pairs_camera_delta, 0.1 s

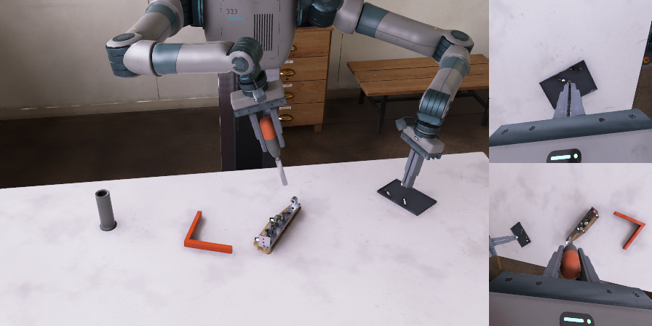R 73 -50 1425, 28 76 58, -96 25 13, 35. L 484 56 1631, -13 84 52, -36 -53 77, 4. Base. Camera 1032, -1 -82 -57

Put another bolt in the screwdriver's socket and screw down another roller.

R: position x=+1 y=+1 z=+0 grip=-9 | L: position x=-55 y=-7 z=-31 rotation rx=-4.8 ry=-4.5 rz=+13.6 grip=-4 | base forward=+0 left=+0 turn_left=+0.0
